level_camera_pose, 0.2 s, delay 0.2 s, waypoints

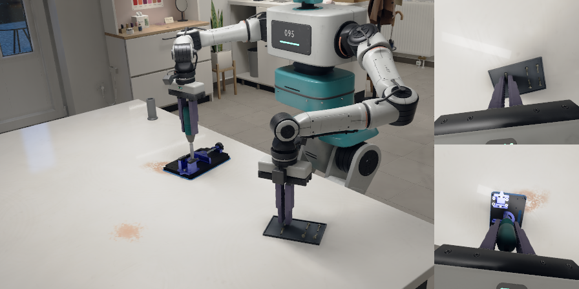R -127 563 1499, 0 100 1, -73 0 69, 35. L 138 677 1091, 0 100 0, 87 0 -50, 9. Base. Camera 703, -2 38 92, 100 6 0
R468641625500600501427500569035 L535669523500600500587500450009 B500500500

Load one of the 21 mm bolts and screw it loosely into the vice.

R468642625500600501427500569025 L535672523500600500587500450010
